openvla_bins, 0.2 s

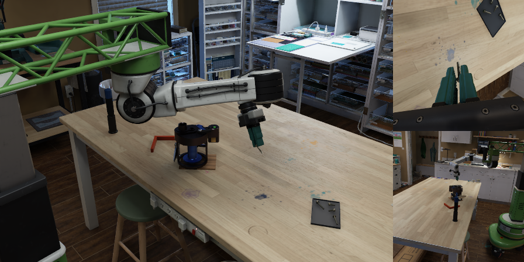R 229 45 1495, 27 96 0, 55 -15 -82, 11. Base. Camera 896, -2 -90 -44

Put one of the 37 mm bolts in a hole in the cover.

107 105 141 128 79 133 0 128 128 128
